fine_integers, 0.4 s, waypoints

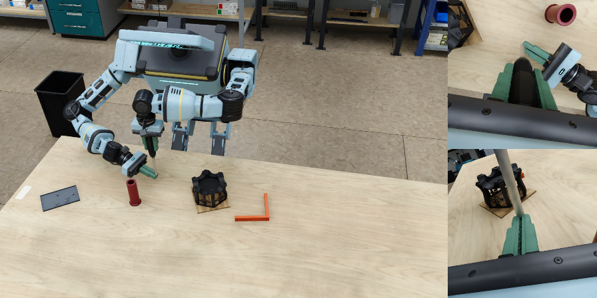R 479 -33 839, 25 94 -23, 97 -26 0, 2. L 483 -23 992, -1 0 -100, 0 -100 0, 28. Base. Camera 1744 590 2098, -75 -19 -64, -23 97 -3
47946,-3283,83926,-15955,-12197,-12537,177,48310,-2278,99203,-31369,-14,170,2771,0,0,0

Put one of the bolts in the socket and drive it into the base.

47900,-3183,83897,-15932,-12183,-12544,1677,48331,-2346,99130,-31476,23,105,0,0,-16,0
